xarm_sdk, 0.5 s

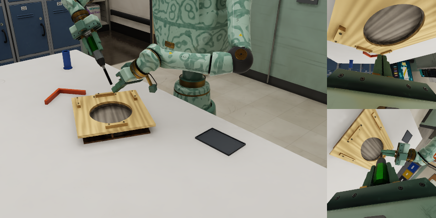R 472 -60 1010, 0 65 -76, -62 60 51, 30. L 467 54 886, 34 -65 -68, 94 27 22, 2. Base. Camera 1092 1045 1402, -58 -67 -46, -75 66 0
right.set_servo_cartesian([472.2, -60.4, 1010.3, 146.4, 23.7, -148.9])
right.set_gripper_position(233)
left.set_servo_cartesian([466.7, 53.9, 886.0, 162.4, 44.4, 93.3])
left.set_gripper_position(13)
base.move(0.0, 0.0, 0.0)

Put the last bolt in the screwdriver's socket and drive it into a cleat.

right.set_servo_cartesian([469.1, -55.3, 1003.6, 146.3, 23.7, -149.0])
right.set_gripper_position(120)
left.set_servo_cartesian([466.5, 54.0, 886.1, 162.3, 44.4, 93.3])
left.set_gripper_position(3)
